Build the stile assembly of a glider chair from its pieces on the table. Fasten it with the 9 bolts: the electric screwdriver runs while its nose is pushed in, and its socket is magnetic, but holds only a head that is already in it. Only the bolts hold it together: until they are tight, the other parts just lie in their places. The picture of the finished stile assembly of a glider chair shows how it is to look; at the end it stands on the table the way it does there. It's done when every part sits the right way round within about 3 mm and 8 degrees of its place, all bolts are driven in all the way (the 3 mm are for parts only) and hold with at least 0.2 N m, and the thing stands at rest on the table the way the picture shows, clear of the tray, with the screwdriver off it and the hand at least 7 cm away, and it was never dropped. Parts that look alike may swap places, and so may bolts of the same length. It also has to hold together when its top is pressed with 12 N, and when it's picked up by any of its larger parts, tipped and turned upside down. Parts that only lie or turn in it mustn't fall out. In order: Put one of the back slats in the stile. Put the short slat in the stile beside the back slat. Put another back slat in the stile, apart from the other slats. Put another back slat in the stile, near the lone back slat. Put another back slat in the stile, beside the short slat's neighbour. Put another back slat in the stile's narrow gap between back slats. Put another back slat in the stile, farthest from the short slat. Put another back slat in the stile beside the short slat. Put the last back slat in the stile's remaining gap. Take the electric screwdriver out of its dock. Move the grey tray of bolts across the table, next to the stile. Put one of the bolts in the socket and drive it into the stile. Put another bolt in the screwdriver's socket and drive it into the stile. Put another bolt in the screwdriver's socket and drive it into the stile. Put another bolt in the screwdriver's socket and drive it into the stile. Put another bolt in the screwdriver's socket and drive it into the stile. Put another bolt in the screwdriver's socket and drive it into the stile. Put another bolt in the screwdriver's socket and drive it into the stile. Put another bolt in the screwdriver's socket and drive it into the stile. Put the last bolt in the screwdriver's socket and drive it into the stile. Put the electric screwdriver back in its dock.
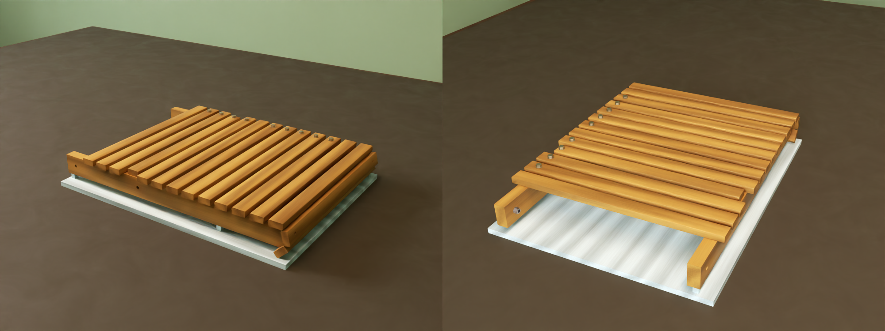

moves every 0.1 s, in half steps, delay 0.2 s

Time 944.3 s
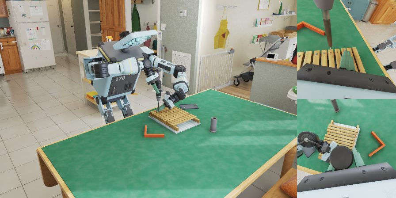C522 R518644636546586478456501410036e423598615 L513687649418553476473500596000e564634735

R502518500498500498500 L500510500
R504518502 L500508500
R502512500
R500504500 L500502500
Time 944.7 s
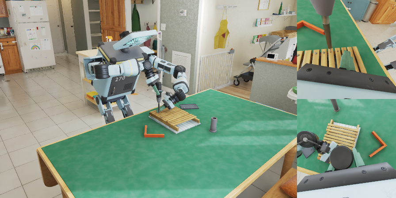C522 R518648636547585478456501410036e423599614 L513688649418553477473500596000e564635735

hold
hold
R500498500
hold
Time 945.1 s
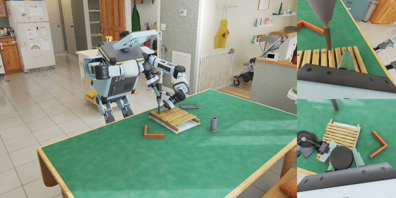C522 R519649636547585478456501410036e424601614 L513689649418553476473500596000e564635734

hold
hold
hold
hold
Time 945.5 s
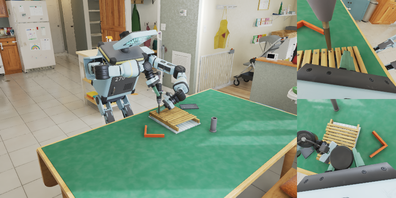C522 R519649636547585478456501410036e424601614 L513689649418553476473500596000e564635734

hold
hold
hold
hold
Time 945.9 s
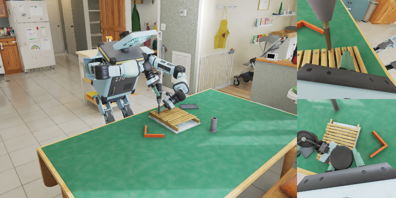C522 R519649636547585478456501410036e424601614 L513689649418553476473500596000e564635734

hold
R498498502
hold
R498498502
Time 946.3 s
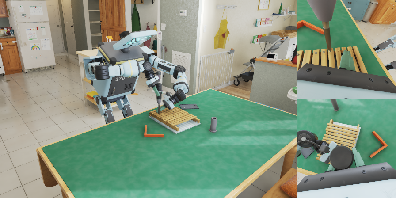C522 R519649636547585478456501410036e424601614 L513689649418553476473500596000e564635734

hold
hold
R500498500
hold
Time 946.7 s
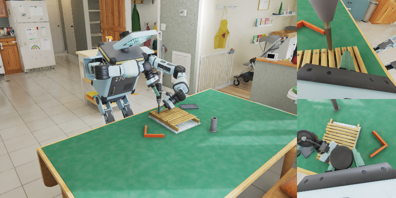C522 R518649636547585478456501410036e424601614 L513689649418553476473500596000e564635734

hold
hold
hold
hold
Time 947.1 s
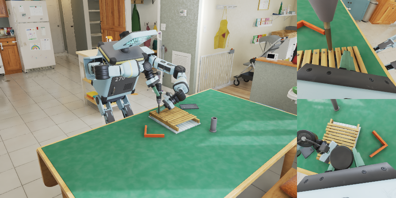C522 R519649636547585478456501410036e424601614 L513689649418553476473500596000e564635734

hold
hold
hold
hold
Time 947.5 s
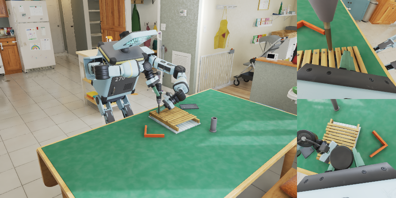C522 R519649636547585478456501410036e424601614 L513689649418553476473500596000e564635734

R498500500
hold
R498500500
R500500500
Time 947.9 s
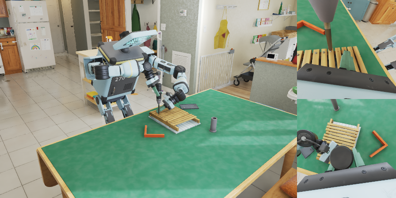C522 R518649636547585478456501410036e423601614 L513689649418553476473500596000e564635734

hold
R498498502
R498498500
R498500498
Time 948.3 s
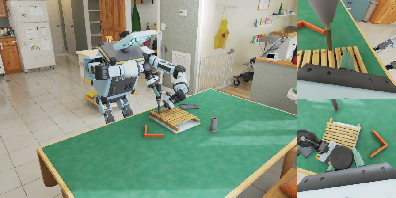C522 R518650636547585478456501410036e423601614 L513689649418553476473500596000e564635734

hold
R500498498
R502498498
R504498500
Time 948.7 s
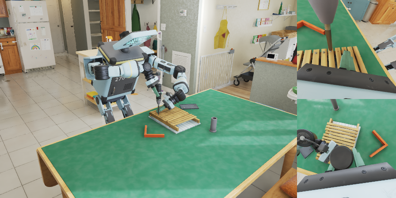C522 R518650636547585478456501410036e423601614 L513689649418553476473500596000e564635734

R502500504
hold
R500498504
R498498504
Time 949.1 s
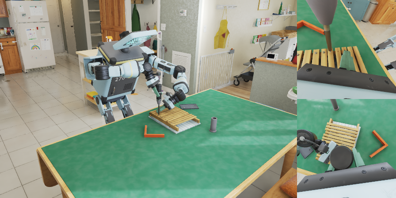C522 R519650636547585477456500410036e424601614 L513689649418553476473500596000e564635734

R498500502
R498500498
R500500498
R500500500
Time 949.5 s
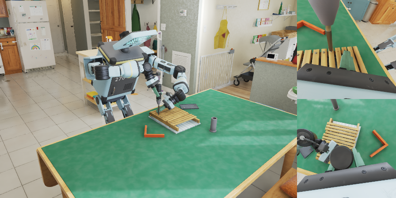C522 R518651636547585477456500410036e424601614 L513689649418553476473500596000e564635734

hold
R500500502
hold
R500500500
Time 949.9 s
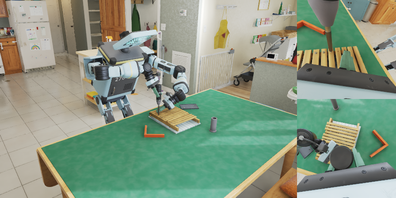C522 R518651636547585477456501410036e424602614 L513689649418553476473500596000e564635734

R500500500
R500500500
R500500500
hold
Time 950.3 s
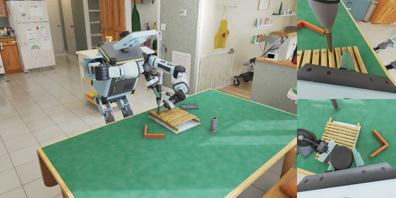C522 R518651636547585477456501410036e424602614 L513689649418553476473500596000e564635734

hold
hold
R500500500
hold
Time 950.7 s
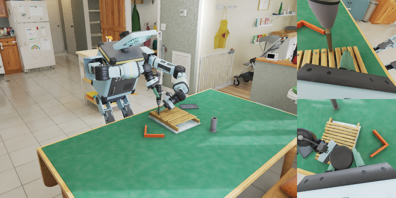C522 R518652636547585477456501410036e424602614 L513689649418553476473500596000e564635734

hold
hold
hold
hold
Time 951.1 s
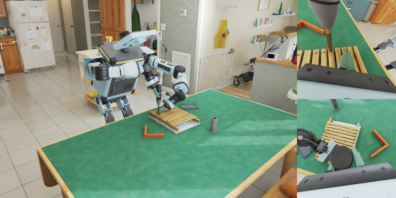C522 R518652636547585477456501410036e424602614 L513689649418553476473500596000e564635734

Re504562496
hold
hold
R502498498
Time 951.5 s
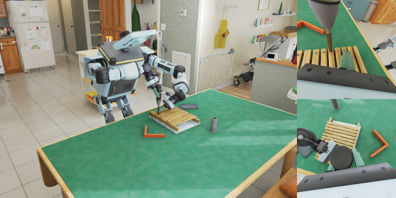C522 R518652636547586477456500410036e424607614 L513689649418553476472500596000e564635734

R502498498500500500500
hold
R500498500
R498498502
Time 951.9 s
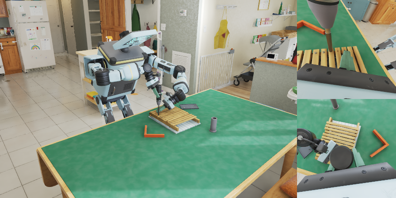C522 R518652636546586478456501410036e424610614 L513689649418553476473500596000e564635734

R498500504
R498500504
R498498504
R498500504
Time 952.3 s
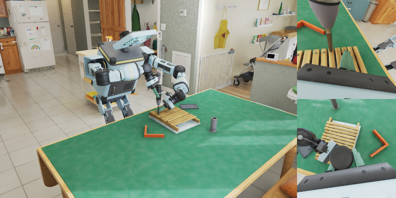C522 R518652636547585477456500410036e424610614 L513689649418553476473500596000e564635734

hold
hold
R500500500
hold
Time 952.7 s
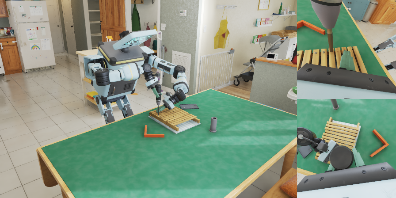C522 R518652637547585477456500410036e424610614 L513689649418553476473500596000e564635734

hold
hold
hold
hold
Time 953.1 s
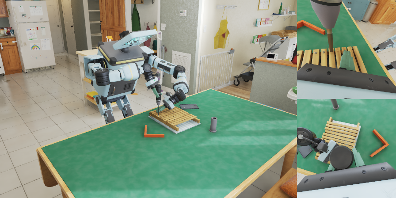C522 R518652636547585477456500410036e424610614 L513689649418553476473500596000e564635734

Re502514500
hold
hold
hold
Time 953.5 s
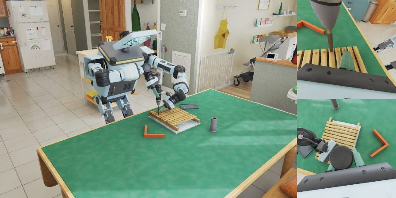C522 R518652636547585477456500410036e424612613 L513689649418552476473500596000e564635734

hold
hold
hold
hold
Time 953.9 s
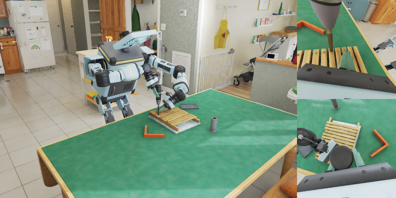C522 R518652636547585477456500410036e424612613 L513689649418553476473500596000e564635734

hold
hold
hold
hold
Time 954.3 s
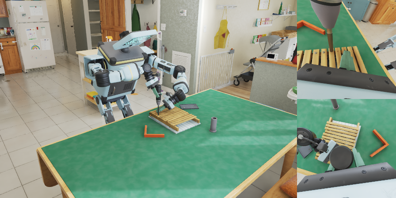C522 R518652636547585477456500410036e424612613 L513689649418553476473500596000e564635734

hold
R500502500
R502506498
R502510498
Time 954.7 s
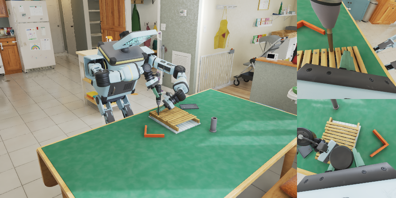C522 R518652636547585477456500410036e424612613 L513689649418553476473500596000e564635734

R500512500
R500512500
hold
R500512500
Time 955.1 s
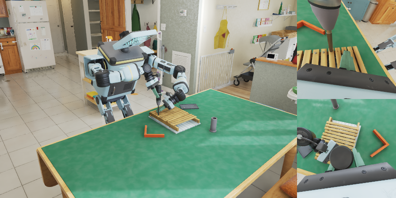C522 R518653636547585477456500410036e424612613 L513689649418553476473500596000e564635734

R502512500
R502514500
hold
hold
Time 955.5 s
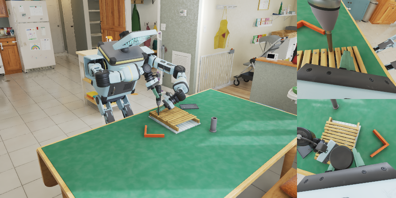C522 R518653636547585477456500410036e424612614 L513689649418553476473500596000e564635734

hold
R500514498
hold
R500516500
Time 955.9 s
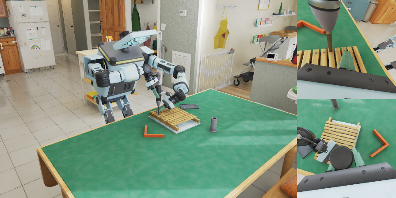C522 R518653636547585477456500410036e424612614 L513689649418553476473500596000e564635734

R502514500
hold
hold
hold
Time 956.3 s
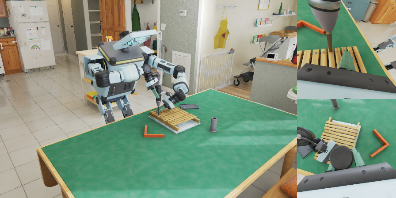C522 R518653636547585477456500410036e424613613 L513689649418553476473500596000e564635734

R500516500
hold
hold
R502514498
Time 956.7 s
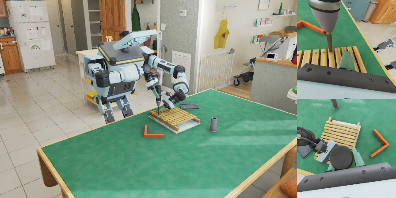C522 R518653636547585477456500410036e424613613 L513689649418553476473500596000e564635734

hold
hold
R502516500
hold
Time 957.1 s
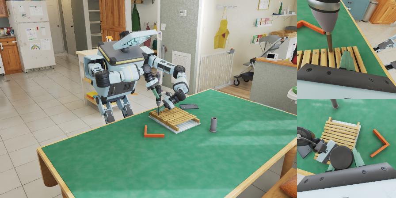C522 R518653636547585477456500410036e424613613 L513689649418553476473500596000e564635734

hold
hold
hold
hold
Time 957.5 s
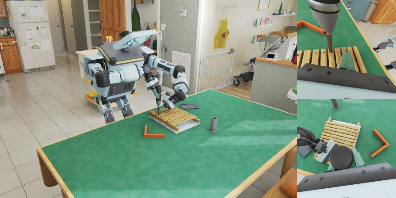C522 R518654636547585477456500410036e424613614 L513689649418553476473500596000e564635734

hold
hold
hold
hold
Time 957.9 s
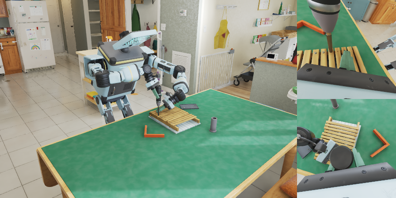C522 R518654636547585477456500410036e424613614 L513689649418553476473500596000e564635734

hold
R500514500
hold
hold
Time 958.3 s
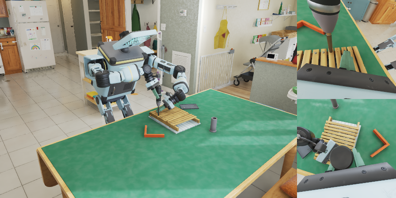C522 R518654636547585477456500410036e424613614 L513689649418553476473500596000e564635734

R502514498
hold
R502514500
hold
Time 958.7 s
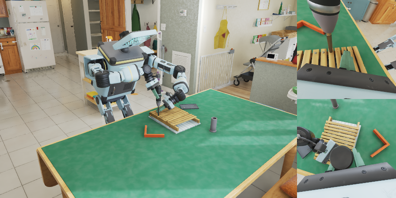C522 R518654636547585477456500410036e424613613 L513689649418553476473500596000e564635734

R500514500
hold
hold
hold
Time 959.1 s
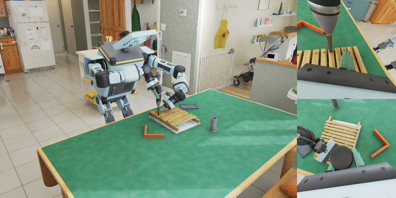C522 R518654636547585477456500410036e424613613 L513689649418553476473500596000e564635734

hold
hold
Re502528502
hold
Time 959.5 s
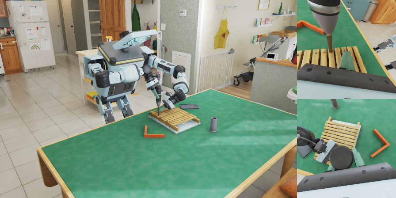C522 R518654636547585477456500410036e424613613 L513689649418553476473500596000e564635734

hold
hold
hold
hold
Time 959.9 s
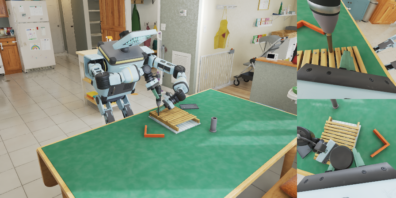C522 R518654636547585477456500410036e424616614 L513689649418553476473500596000e564635734

hold
hold
hold
hold
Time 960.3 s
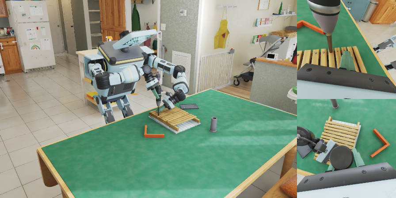C522 R518654636547585477456500410036e424616614 L513689649418553476473500596000e564635734

hold
hold
hold
hold
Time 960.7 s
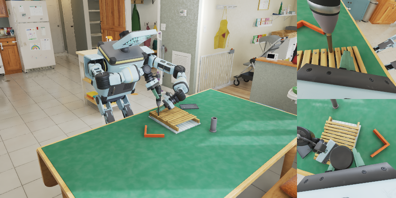C522 R518654636547585477456500410036e424616614 L513689649418553476473500596000e564635734

hold
hold
hold
hold
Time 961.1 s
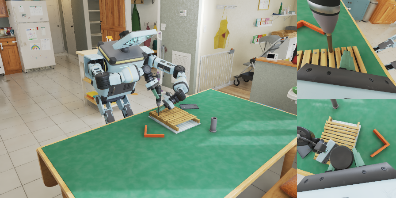C522 R518654636547585477456500410036e424616614 L513689649418553476473500596000e564635734

hold
hold
hold
hold
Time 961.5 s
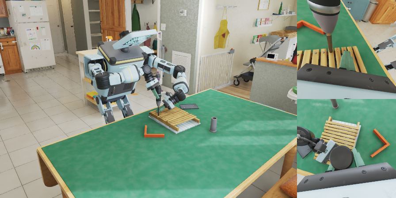C522 R518654636547585477456500410036e424616614 L513689649418553476473500596000e564635734

hold
hold
hold
hold
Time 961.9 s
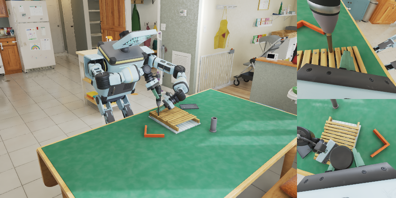C522 R518654636547585477456500410036e424616614 L513689649418553476473500596000e564635734

hold
hold
hold
hold
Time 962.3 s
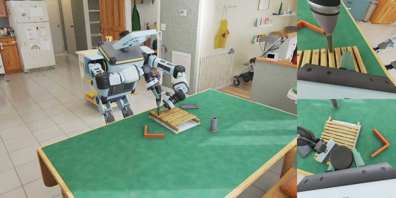C522 R518654636547585477456500410036e424616614 L513689649418553476473500596000e564635734

hold
hold
hold
hold
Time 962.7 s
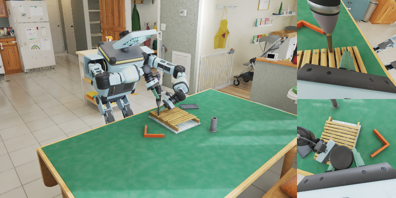C522 R518654636547585477456500410036e424616614 L513689649418553476473500596000e564635734

hold
hold
hold
hold
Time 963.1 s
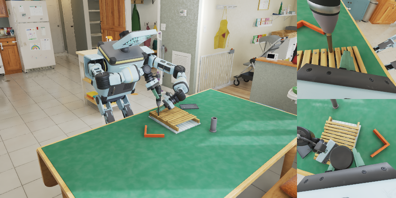C522 R518654636547585477456500410036e424616614 L513689649418553476473500596000e564635734

R502510500
R502504500
R502498500
R500488500
